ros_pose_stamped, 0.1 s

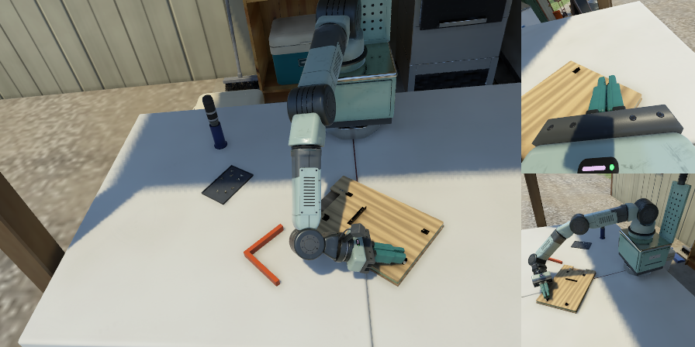R 595 75 804, -7 94 -33, 100 7 0, 6. Camera 1205 -51 1654, -72 -19 -67, -10 98 -16
pose: {position: {x: 0.5952, y: 0.0754, z: 0.8041}, orientation: {x: -0.556, y: -0.599, z: -0.394, w: 0.422}}
gripper: {position: 0.0062}

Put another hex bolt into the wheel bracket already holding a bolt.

pose: {position: {x: 0.5952, y: 0.0754, z: 0.8046}, orientation: {x: -0.556, y: -0.599, z: -0.393, w: 0.422}}
gripper: {position: 0.0079}
